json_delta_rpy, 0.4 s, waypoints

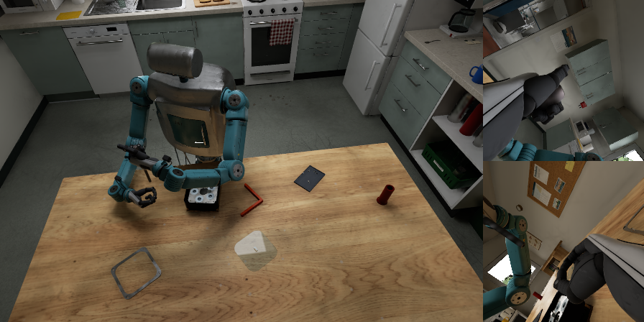R 486 -3 906, -57 80 21, 82 57 3, 0, tips 19 42 107, 19 53 108, 6 45 63. L 444 -42 1178, -76 -55 33, -57 82 6, 0, tips 66 -95 79, 21 -31 69, 5 -32 60. Base. Camera 1044 592 1902, -63 -22 -75, -31 95 -3

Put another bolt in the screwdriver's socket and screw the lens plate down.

{"right": {"position": {"x": -0.1, "y": -0.1, "z": -0.1}, "thumb": {"thumb_x": 1.0, "thumb_y": 15.0, "thumb_z": -9.1}, "index": {"index_x": 4.5, "index_y": -16.8, "index_z": -13.9}}, "left": {"position": {"x": -6.6, "y": 18.2, "z": -29.4}, "rotation": {"roll": 0.7, "pitch": 0.0, "yaw": -18.7}, "thumb": {"thumb_x": -1.7, "thumb_y": -0.7, "thumb_z": 0.4}, "index": {"index_x": 0.5, "index_y": -1.0, "index_z": -4.0}, "middle": {"middle_x": 0.6, "middle_y": -2.3, "middle_z": -1.6}}}
